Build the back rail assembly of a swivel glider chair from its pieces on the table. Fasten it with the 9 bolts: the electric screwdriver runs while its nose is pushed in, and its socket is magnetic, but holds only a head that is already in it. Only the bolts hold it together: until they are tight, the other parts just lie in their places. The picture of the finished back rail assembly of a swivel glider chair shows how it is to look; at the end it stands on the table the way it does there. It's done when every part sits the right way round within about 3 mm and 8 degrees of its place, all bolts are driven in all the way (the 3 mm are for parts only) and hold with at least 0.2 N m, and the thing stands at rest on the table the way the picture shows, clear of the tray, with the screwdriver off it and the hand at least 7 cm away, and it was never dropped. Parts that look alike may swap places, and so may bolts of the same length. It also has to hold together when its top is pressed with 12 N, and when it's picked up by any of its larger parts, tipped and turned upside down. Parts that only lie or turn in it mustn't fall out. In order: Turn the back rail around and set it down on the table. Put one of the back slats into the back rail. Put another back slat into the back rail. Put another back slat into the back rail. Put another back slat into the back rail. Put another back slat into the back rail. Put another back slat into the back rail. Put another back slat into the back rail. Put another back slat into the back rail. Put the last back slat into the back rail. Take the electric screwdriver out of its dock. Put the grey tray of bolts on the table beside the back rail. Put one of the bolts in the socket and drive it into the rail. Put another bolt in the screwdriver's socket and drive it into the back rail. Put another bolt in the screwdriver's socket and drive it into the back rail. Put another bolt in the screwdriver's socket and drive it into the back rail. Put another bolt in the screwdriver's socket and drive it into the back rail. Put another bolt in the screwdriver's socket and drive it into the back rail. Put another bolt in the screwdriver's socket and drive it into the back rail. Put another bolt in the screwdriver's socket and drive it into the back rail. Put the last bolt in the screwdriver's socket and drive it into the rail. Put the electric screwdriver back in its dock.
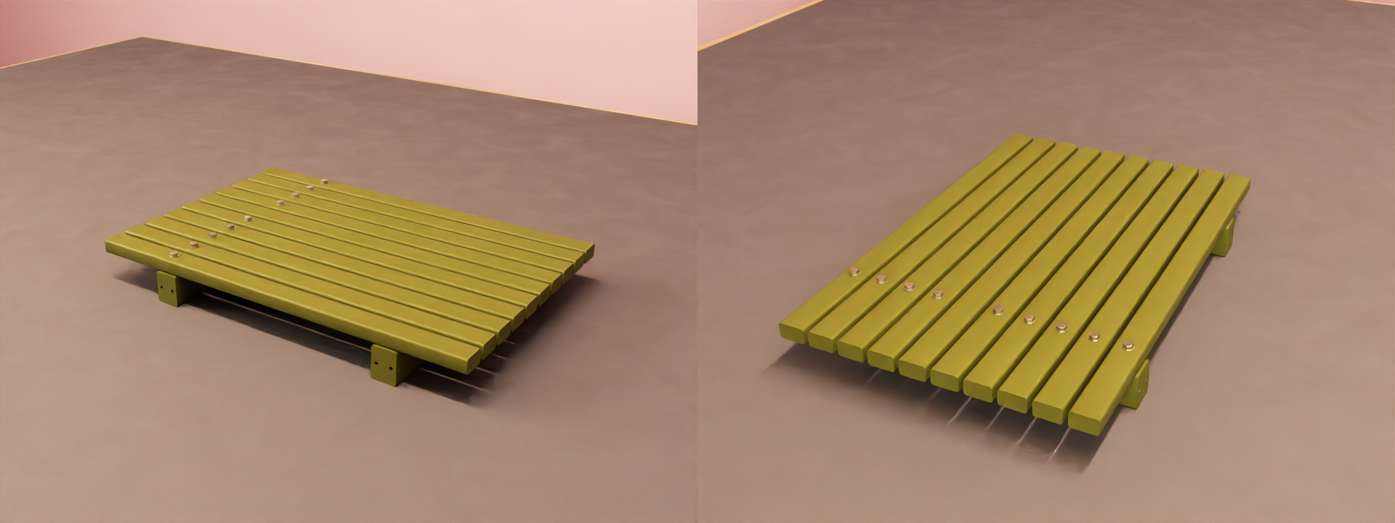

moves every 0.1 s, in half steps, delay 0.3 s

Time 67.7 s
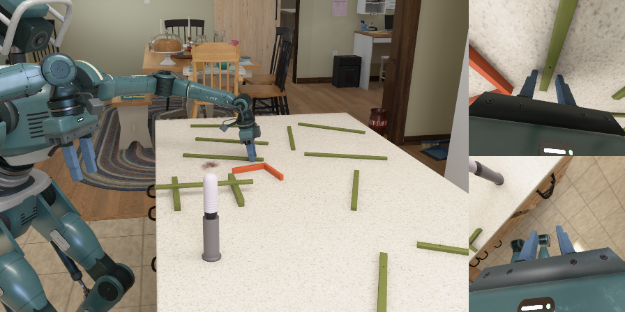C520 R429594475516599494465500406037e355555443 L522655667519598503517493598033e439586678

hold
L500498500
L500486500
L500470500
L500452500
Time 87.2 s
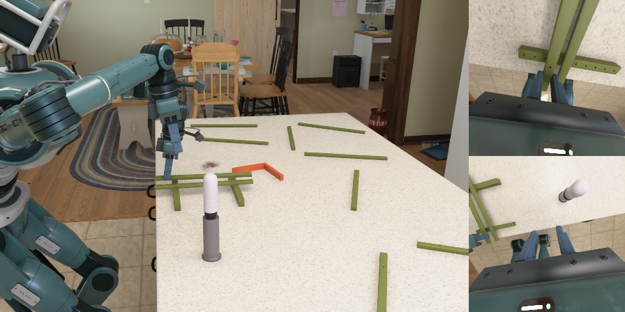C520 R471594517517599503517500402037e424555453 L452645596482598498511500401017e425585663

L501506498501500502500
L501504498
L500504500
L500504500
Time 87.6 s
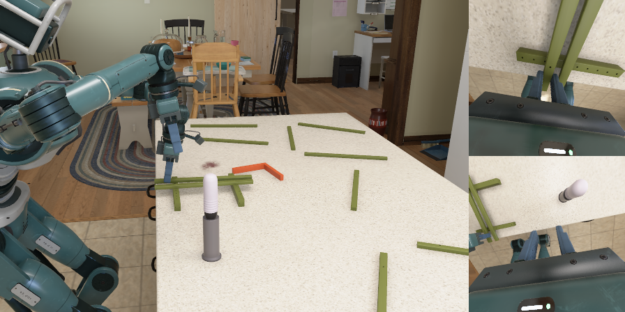C520 R471594517517599503517500402037e424555453 L452648596483598498511500401017e425586663

L500504500
L500504500
L500504500499500502500
L500500500500500500500
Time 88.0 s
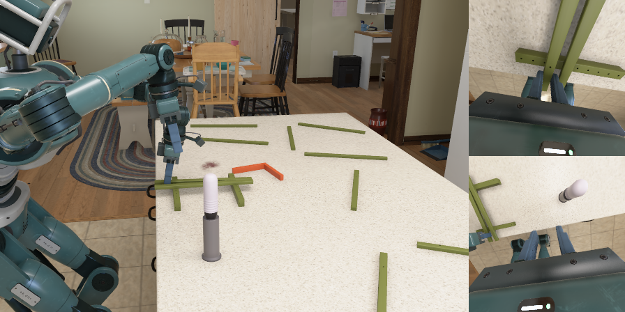C520 R471594517517599503517500402037e424555453 L452649596481598498511500401017e425587662

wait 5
L500500500499500502515
L500500500499500502504
hold
L500490500
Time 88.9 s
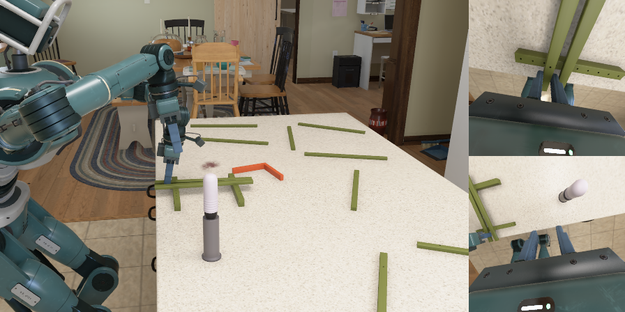C520 R471594517517599503517500402037e424555453 L452649596482598498511500401017e425587662

L500474500500500500515
L502442501
L502412501
L499398502
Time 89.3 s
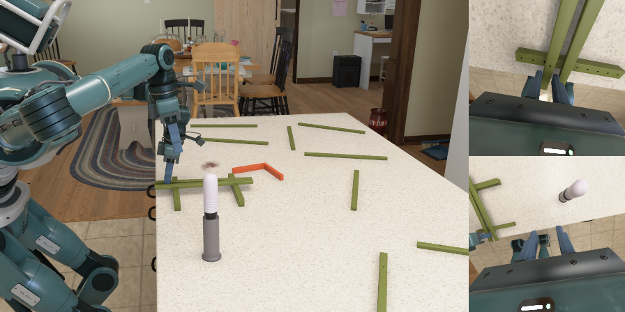C520 R471594517517599503517500402037e424555453 L452647596481598498511500401021e425587662

L498398501
L498432499
hold
L500498500
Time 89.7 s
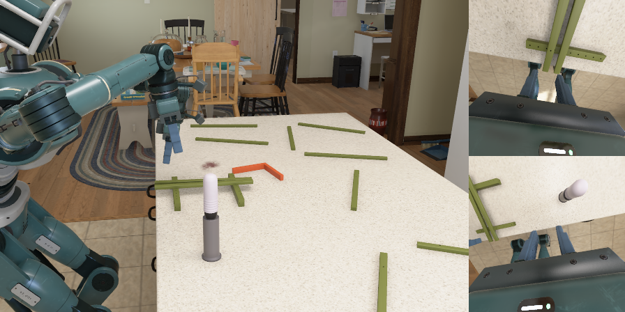C520 R471594517517599503517500402037e424555453 L452628596481598498511500401036e425578663

hold
hold
hold
hold
hold
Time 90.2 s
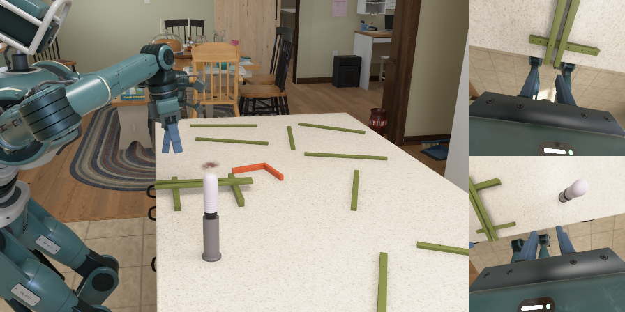C520 R471594517517599503517500402037e424555453 L452622596481598498511500401036e425574663

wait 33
L499494510501500498500
L500486525502500494500
L500476548501498490500
L499466568502498486500
L498458580502498484500
L499456581502498484500e445476558
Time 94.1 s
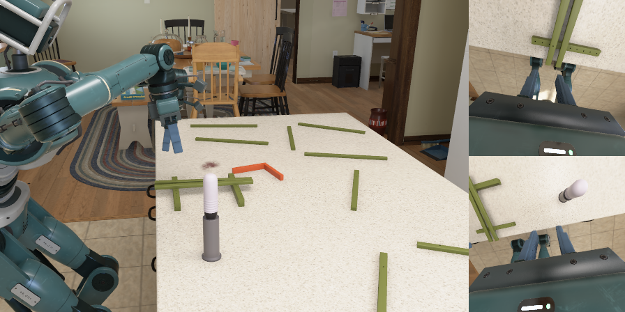C520 R471594517517599503517500402037e424555453 L452620599483599499511501401036e424574665

L500454585502498484500
L500454585504498485500
L498454586504496485500
L496452586503496482500
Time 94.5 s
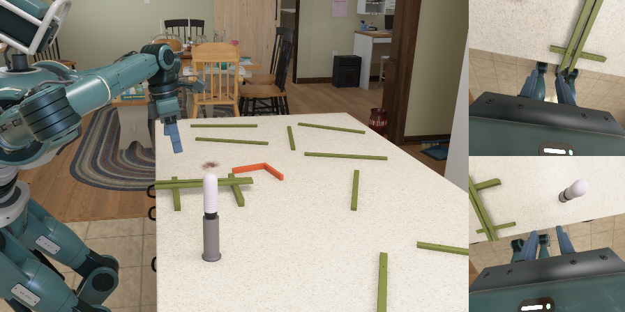C520 R471594517517599503517500402037e424555453 L451612615495600499513500401036e413569677

L495456581502496484500
L495460573502498486500
L498468555503498488500
L498476539502498492500
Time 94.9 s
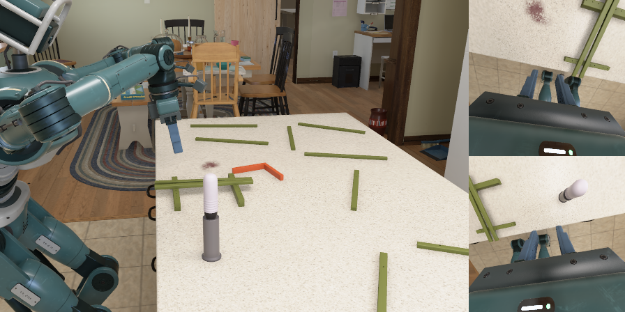C520 R471594517517599503517500402037e424555453 L451601634508600501515500401036e399567688

L499488520
hold
hold
hold
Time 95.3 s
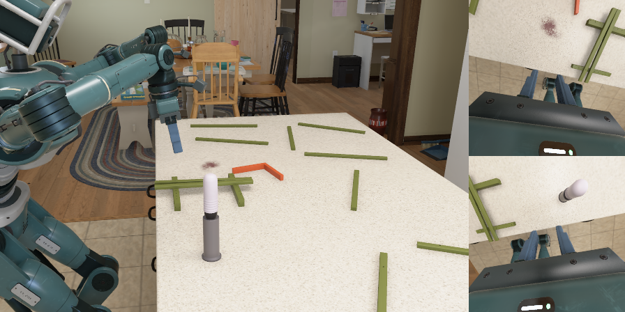C520 R471594517517599503517500402037e424555453 L450594647517599503516500401036e389567693

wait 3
B500503498
B499508496
B498513493
B498516491
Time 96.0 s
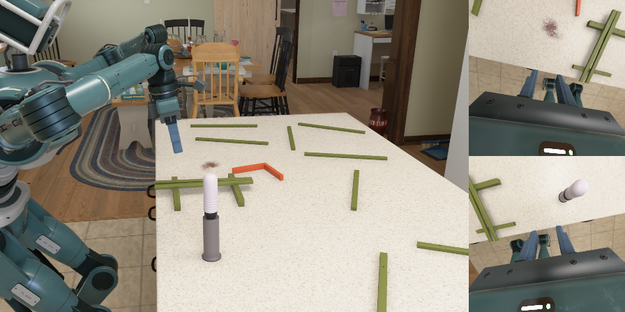C520 R471594517517599503517500402037e424555453 L450594648517599503517500401036e389567693

B498520489
B497524486
B497527484
B497530483
